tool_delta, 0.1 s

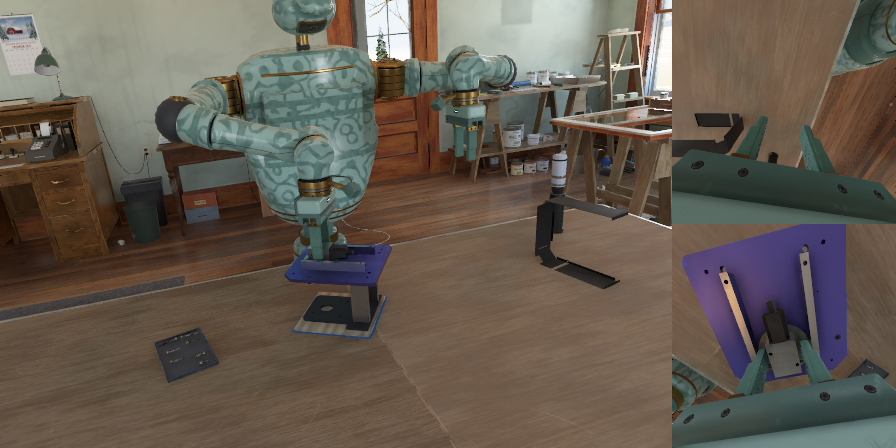R -65 383 918, -1 100 -1, -27 -1 -96, 45. L 299 266 1170, 0 100 1, -27 0 96, 46. Base. Camera 537, -3 34 94, 100 9 0

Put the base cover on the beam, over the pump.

R500500490500500500500 L497491511498491498507 B500500500
